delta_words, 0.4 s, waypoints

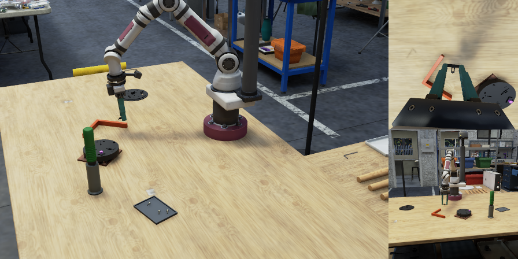R -278 770 1646, 6 100 7, 29 5 -96, 29. Camera 1605, 0 45 89, 100 1 0

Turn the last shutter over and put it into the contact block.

R left 20 up 2 near 42 tipnear 2 ccw 26 close 29
